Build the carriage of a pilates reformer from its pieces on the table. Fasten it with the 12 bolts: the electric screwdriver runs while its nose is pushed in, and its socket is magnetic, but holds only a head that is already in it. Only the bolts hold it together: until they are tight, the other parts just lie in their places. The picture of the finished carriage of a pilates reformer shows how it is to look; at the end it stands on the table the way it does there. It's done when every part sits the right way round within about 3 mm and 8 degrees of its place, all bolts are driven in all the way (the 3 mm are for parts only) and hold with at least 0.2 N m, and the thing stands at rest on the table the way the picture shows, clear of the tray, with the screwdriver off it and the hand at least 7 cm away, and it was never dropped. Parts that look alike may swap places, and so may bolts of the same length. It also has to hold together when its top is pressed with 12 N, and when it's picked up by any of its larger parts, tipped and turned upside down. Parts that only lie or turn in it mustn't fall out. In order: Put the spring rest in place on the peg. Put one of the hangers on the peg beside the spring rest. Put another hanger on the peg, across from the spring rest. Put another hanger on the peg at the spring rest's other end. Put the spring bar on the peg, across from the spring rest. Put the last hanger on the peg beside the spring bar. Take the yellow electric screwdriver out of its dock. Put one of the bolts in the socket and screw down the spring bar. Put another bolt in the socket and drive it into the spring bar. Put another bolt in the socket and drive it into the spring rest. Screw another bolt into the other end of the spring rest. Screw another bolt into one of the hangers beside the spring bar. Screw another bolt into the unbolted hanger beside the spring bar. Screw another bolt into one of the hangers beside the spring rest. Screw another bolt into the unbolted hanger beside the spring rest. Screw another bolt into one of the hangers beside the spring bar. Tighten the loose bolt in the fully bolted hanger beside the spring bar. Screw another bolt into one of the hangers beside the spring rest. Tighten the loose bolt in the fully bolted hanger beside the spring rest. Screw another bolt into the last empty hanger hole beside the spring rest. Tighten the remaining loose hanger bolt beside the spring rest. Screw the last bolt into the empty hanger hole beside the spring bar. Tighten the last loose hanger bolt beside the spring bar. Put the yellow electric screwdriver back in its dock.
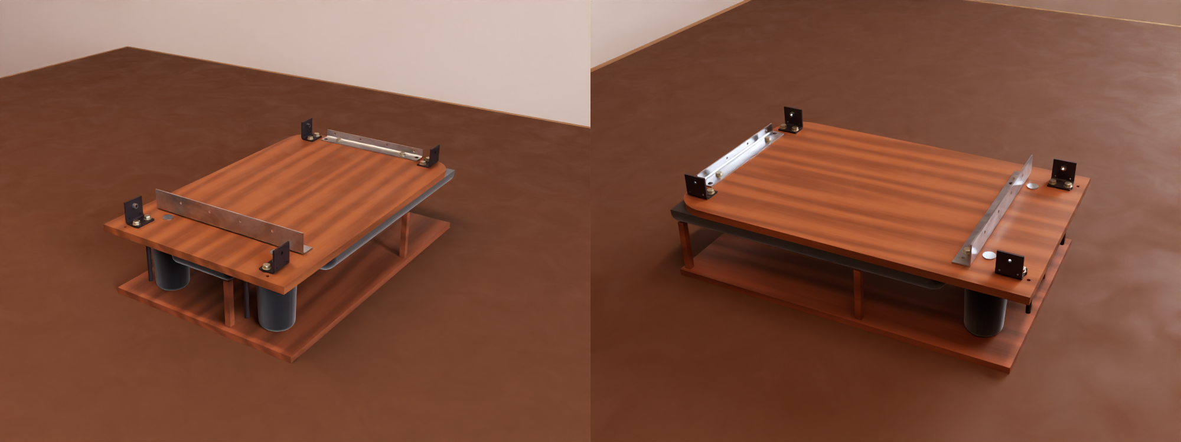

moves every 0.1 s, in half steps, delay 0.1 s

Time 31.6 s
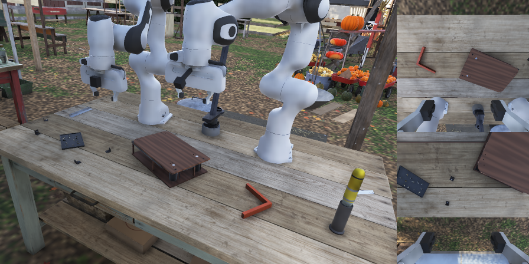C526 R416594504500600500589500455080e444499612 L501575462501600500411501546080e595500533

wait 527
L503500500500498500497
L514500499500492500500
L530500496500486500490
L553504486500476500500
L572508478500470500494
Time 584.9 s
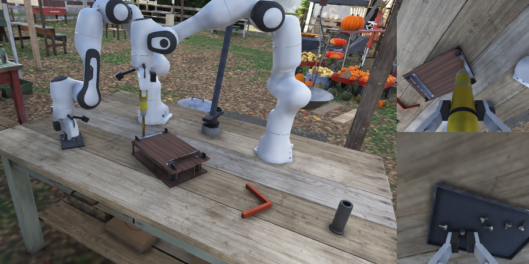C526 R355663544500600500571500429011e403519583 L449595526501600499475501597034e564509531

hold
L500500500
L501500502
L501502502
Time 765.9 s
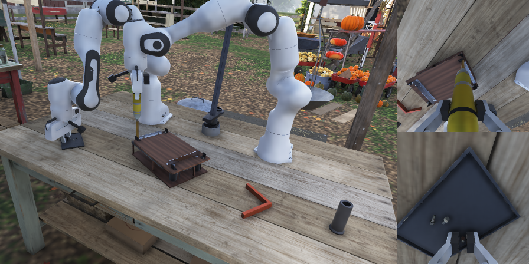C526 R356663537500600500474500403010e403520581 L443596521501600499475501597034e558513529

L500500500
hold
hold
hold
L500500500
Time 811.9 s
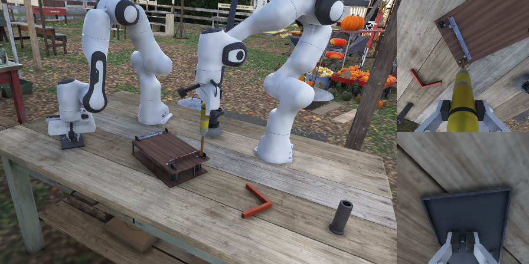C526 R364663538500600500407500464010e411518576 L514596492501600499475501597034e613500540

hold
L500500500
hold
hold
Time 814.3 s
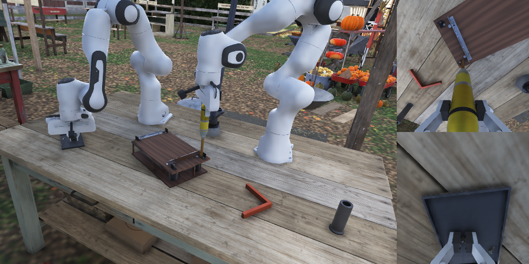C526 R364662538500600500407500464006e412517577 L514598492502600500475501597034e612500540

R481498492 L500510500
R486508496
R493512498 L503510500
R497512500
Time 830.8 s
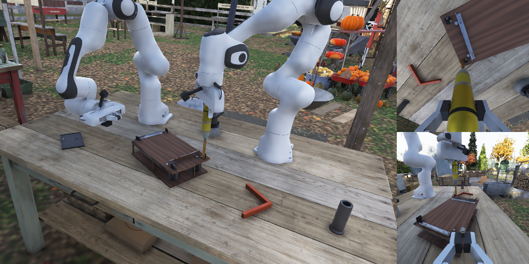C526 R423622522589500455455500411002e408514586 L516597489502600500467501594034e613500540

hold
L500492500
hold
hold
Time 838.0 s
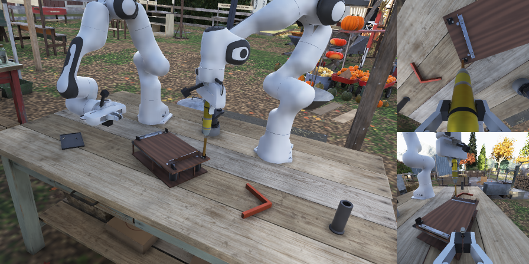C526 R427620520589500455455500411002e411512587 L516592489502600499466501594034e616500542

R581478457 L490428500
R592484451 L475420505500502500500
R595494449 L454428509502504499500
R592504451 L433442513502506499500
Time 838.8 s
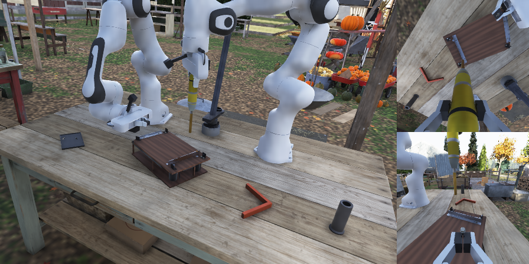C526 R460619503589499455455500411002e422512580 L498570492502600499471501596034e607499538

R548522474 L419488514
R542510476 L429494514501504502500
R536502481 L446496510501504502500
R530498486 L462496507
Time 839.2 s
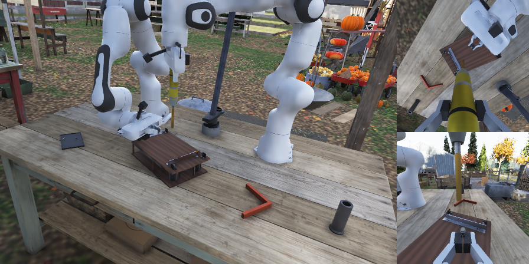C526 R471623498589499455455500411002e423515574 L481568494502600500474501596034e593500533

R518498491 L478496505498502501500
hold
hold
hold
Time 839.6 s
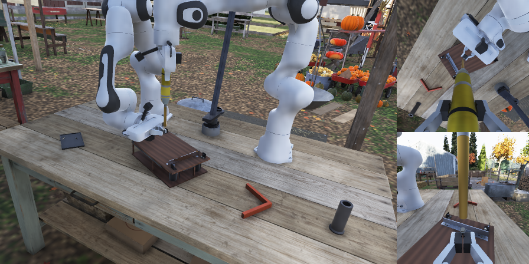C526 R475623495589500455455500411002e424516573 L475568496502600499476501597034e588501532

hold
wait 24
R506496498500500500509
R512488493
R514484491500500500509
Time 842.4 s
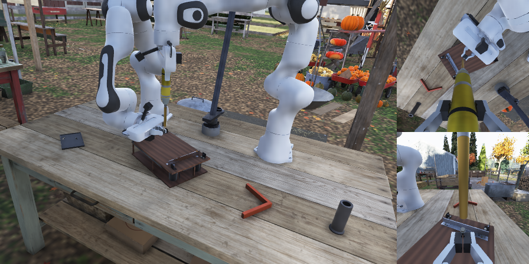C526 R475622495589500455455500411002e424516573 L476568495502600499475501597034e588501532

R506486495500500500509
R502490499500500500509
R500490500
R500492500500500500509
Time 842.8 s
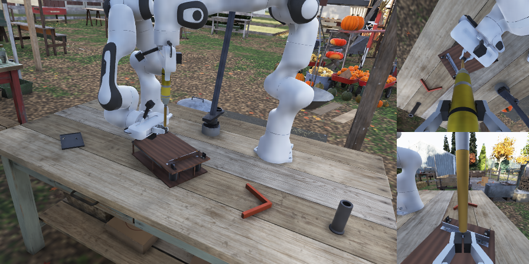C526 R477620494589500455455500411002e426514574 L476568495502600499475501597034e588501532

R499492498500500500509
R499494498500500500509
R500496500
hold
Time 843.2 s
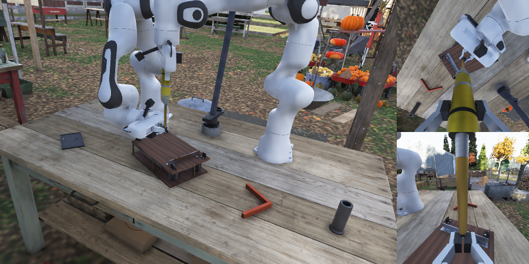C526 R477618494589500455455500411003e427513575 L476567495502600499475501597034e589501532

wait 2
R500498500500500500490
R500500500
R496504501
R496506501
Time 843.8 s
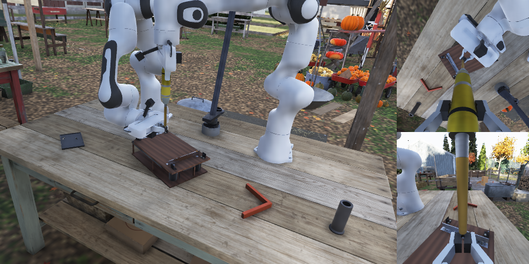C526 R477618494589500455455500411002e427513575 L476567495502600499475501597034e588501532

hold
R501500502
R501496502
R500492500
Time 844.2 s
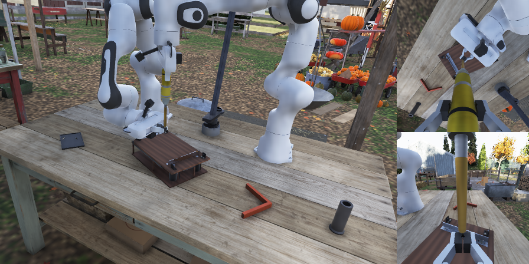C526 R476619494589500455455500411002e426514575 L476568495502600499475501597034e588501532

R500490500
R500490500
R500488500
R500490500
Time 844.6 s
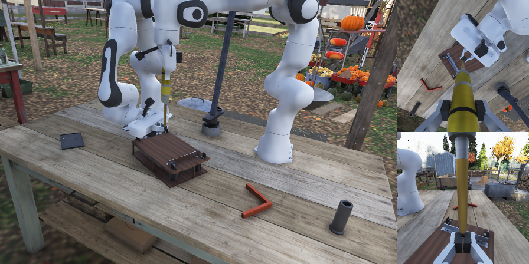C526 R476618495589500455455500411002e427513576 L475567495502600499475501597034e588501532

hold
R502496499
hold
R502498499 L500506500
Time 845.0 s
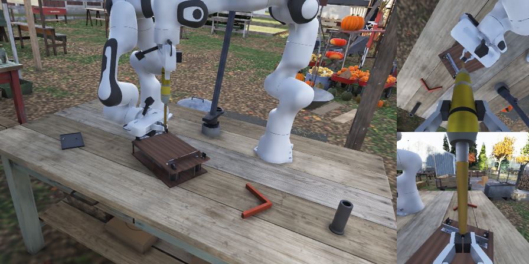C526 R476617494589500455455500411002e427512577 L475567495502600499475501597034e589501532

R500502500
R500504500
hold
L500504500
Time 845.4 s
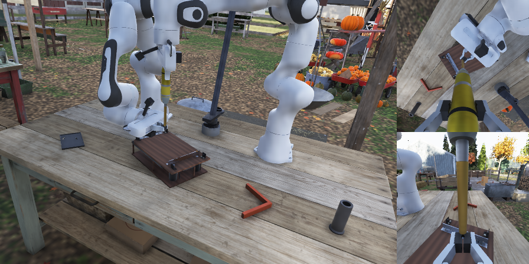C526 R476618494589500455455500411002e427513576 L475567495502600499475501597034e588501532

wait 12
R500500500500500500514
R500502500500500500508
hold
hold
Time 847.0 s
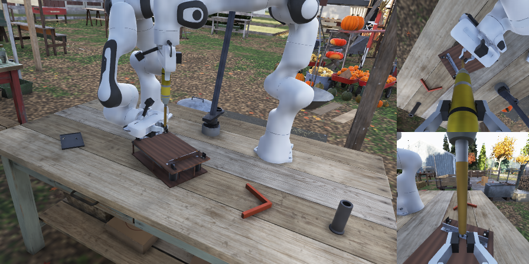C526 R476618494589500455455500411012e427513576 L475568495502600499475501597034e588501532

hold
R494502505
R486502509
R476506512
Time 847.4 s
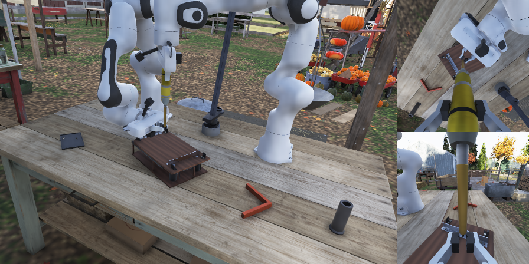C526 R476618495589500455455500411009e427513576 L475568496501600500476501597034e588501532

R469510515
R474510513
R489506506
hold
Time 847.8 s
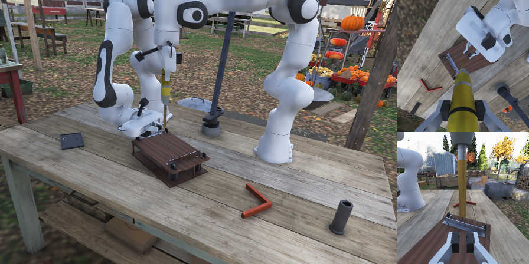C526 R470619497589500455455500411009e425513577 L475568495502600499475501597034e588501532

R500500500
hold
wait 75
R493500503500500503500
R479500512502500506500
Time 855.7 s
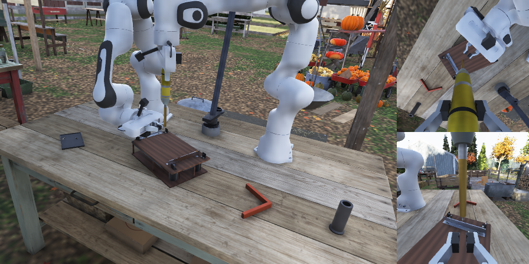C526 R470620498589500455455500411009e424513576 L475568495502600499475501597034e588501532

R459502516508500519500
R443508515516500536500
R428510512518498547500
R417512508517496556500
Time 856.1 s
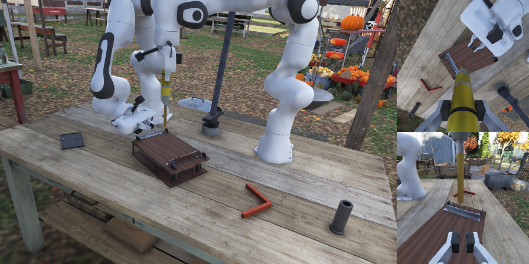C526 R461621501587520456455498411009e427509583 L475568495502600499475501597034e588501532

R407512503512494560500
R407514503509490559503
R407518506507486559503
R408516507502482557503
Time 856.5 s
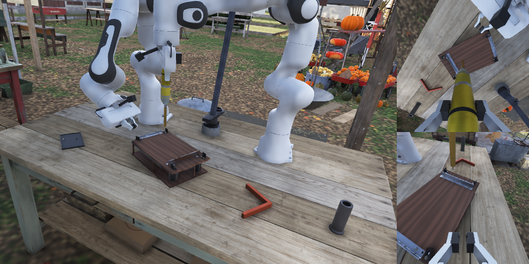C526 R442624502574556463463488408009e432504591 L475568495502600499475501597034e588501532

R409516509498476555497
R409518512496470555500
R413520516496464552500 L497500503
R414520521496460549500 L492502506
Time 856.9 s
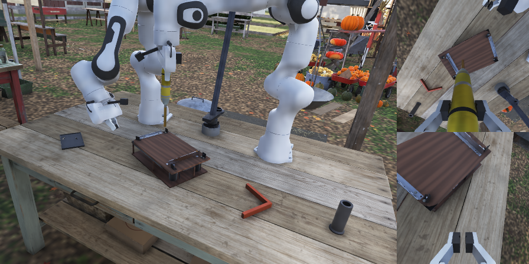C526 R423627504553581474489476404007e433504593 L475568495502600499475501597034e588501532

R416520527494454546500 L486506511
R421520530493450542500 L480508516
R425520535495446538500 L473510524
R428520538495442535500 L467514529
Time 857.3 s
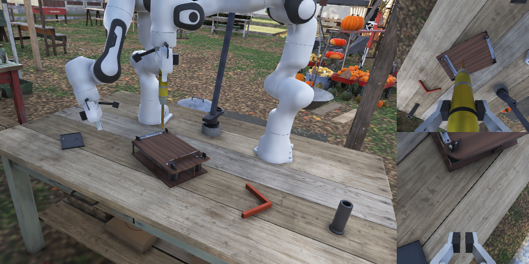C526 R405631510533593484530474408007e431504593 L472569498502600499475501597034e586501531

R430520541495440532500 L462518533
R436522544497436528500 L458520534
R440522543497434525500 L454520535
R442524547498432523500 L452518536
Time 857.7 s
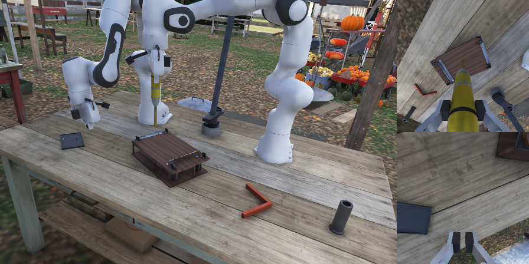C526 R391635518517598492572482433007e428504593 L464574505502600499475501597034e580503530

R448524547498430520500 L452518536
R449522549500428516500 L454520535
R452522546500428513500 L455526534
R455522546500428513500 L457530532
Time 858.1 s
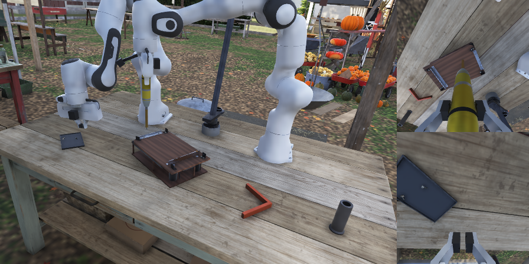C526 R380640528507600497598492480007e424505593 L453578512502600499475501597034e571506529

R461524544500426510500 L463532530
R464526542501424507500 L469534525
R467530539502422506500 L477534516
R471534537501420504500 L488532507
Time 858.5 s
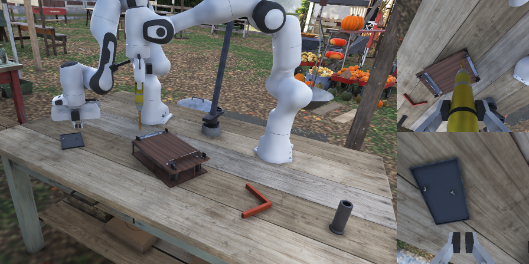C526 R371645537502600499593499536007e420506593 L446585518502600499475501597034e563510528

R475536530501422504500 L494524502
R482538519500430503500 L497516500
R491540508500452500500 L500510500
R497540503500478500500 L502504499
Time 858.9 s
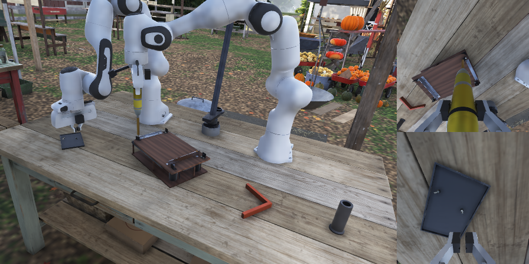C526 R367653543500600500561500579007e412510592 L445591518502600499476501597034e561511528

R501530502
hold
R500502500
hold
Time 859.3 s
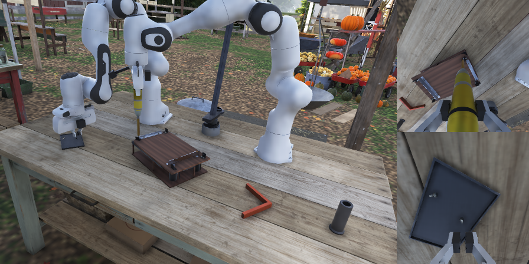C526 R367658543500600500557500582007e408513589 L445591518502600499476501597034e561511528

hold
hold
hold
hold
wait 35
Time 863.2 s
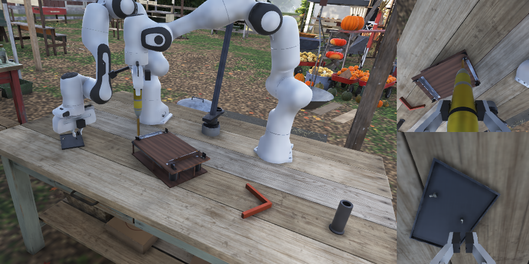C526 R367658543500600500557500582007e408513589 L445591518502600499476501597034e561511528

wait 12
R499502498
R499510498 L504504505
R500520497500502500500 L509512511
R502524499 L506514511
R502520499 L504508505
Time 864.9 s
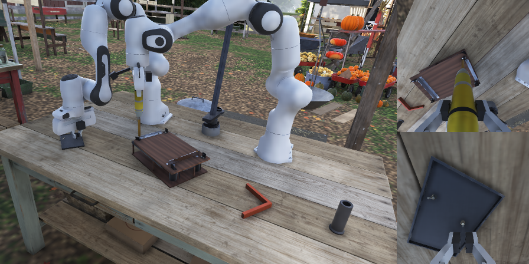C526 R367661542500600500558500582007e406515587 L446593520502600499476501597034e561511528

R502512499 L500504500
R499508498500500500493 L500504500
hold
R500502500 L500502500
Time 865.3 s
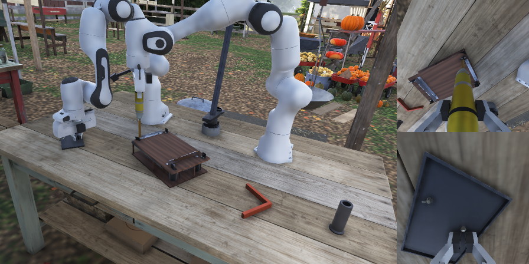C526 R367663542500600500558500582006e405517585 L446595520502600499476501597034e561511528

hold
L502502499
hold
L500500500
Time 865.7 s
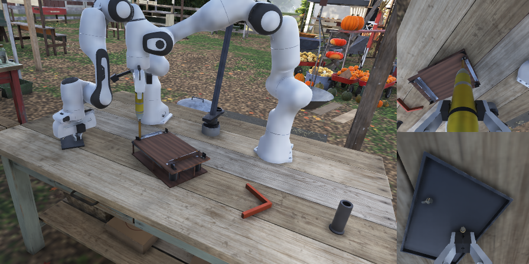C526 R367663542500600500558500582001e404517585 L446595520502600499476501597034e561511528

hold
hold
L500500500
L499500498
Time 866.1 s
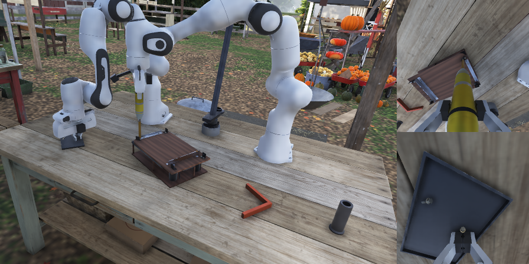C526 R367663542500600500558500582002e404517585 L446595520502600499476501597034e561511528

L497500497
L498500494
L498500494
L496500495
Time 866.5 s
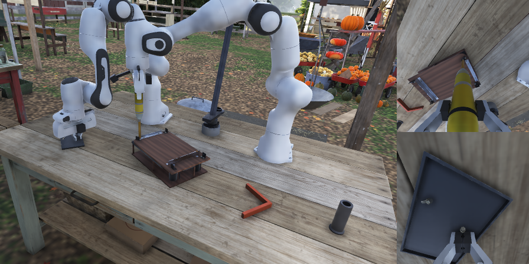C526 R367663542500600500558500582002e404517585 L446595519502600500476501597034e560512528

hold
L498502501
hold
L500502500
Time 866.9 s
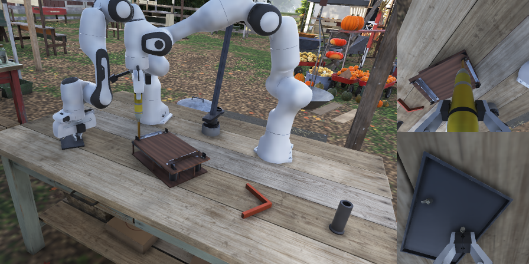C526 R367663542500600500558500582002e404517585 L445595519502600499476501597034e560512528

hold
hold
hold
hold
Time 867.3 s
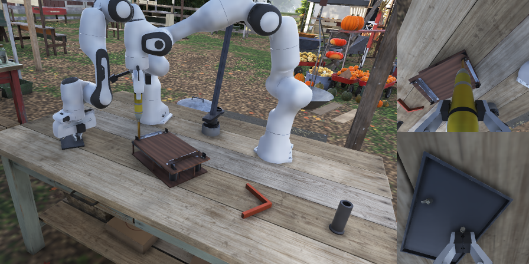C526 R367663542500600500558500582002e404517585 L445595519502600499476501597034e560512528

L503500503
L503494507
L505490509
hold
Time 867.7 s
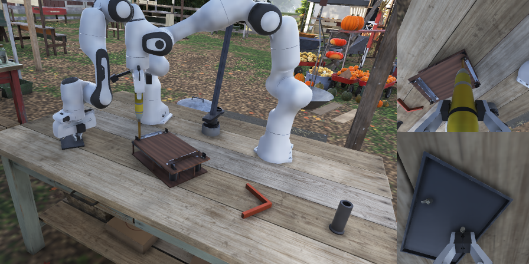C526 R367663542500600500558500582002e404517585 L446595520502600499476501597034e561511528

L500496500
L500500500
L500500500
L500500500
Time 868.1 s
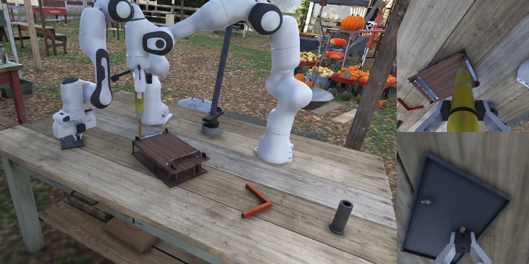C526 R367663542500600500558500582002e404517585 L446595520502600499476501597034e561511528

L500500500
hold
L500500500
hold
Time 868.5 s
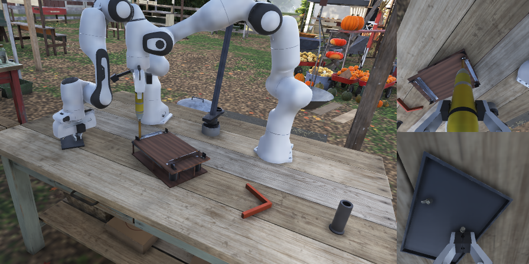C526 R367663542500600500558500582002e404517585 L446595520502600499476501597034e561511528

L500500500
L499500498
L497500497
L498500494
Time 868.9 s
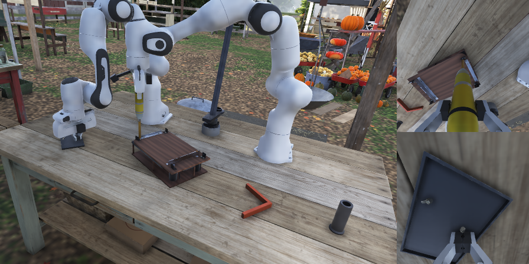C526 R367663542500600500558500582002e404517585 L446595520502600499476501597034e561511528

L498500494
L497500497
L497502500
hold
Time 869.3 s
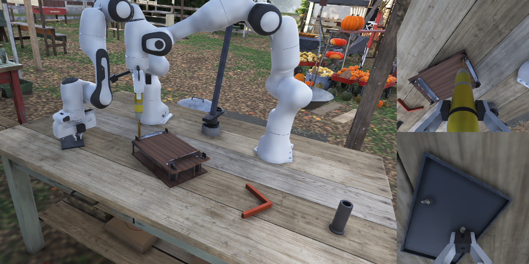C526 R367663542500600500558500582002e404517585 L445595519502600499476501597034e560512528

L500504500
hold
hold
hold
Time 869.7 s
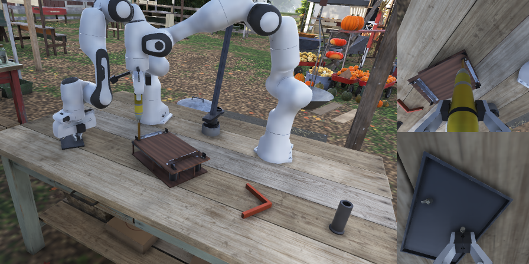C526 R367663542500600500558500582002e404517585 L445596519502600499476501597034e560512528

hold
hold
hold
hold
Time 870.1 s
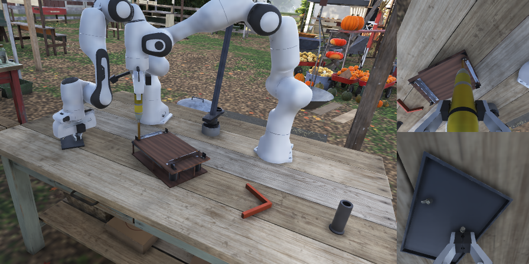C526 R367663542500600500558500582002e404517585 L445596519502600499476501597034e560512528

hold
hold
hold
hold
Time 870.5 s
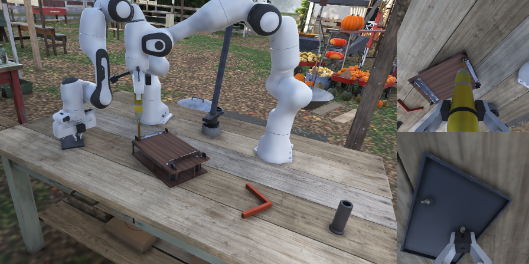C526 R367663542500600500558500582002e404517585 L445596519502600499476501597034e560512528

hold
hold
hold
hold
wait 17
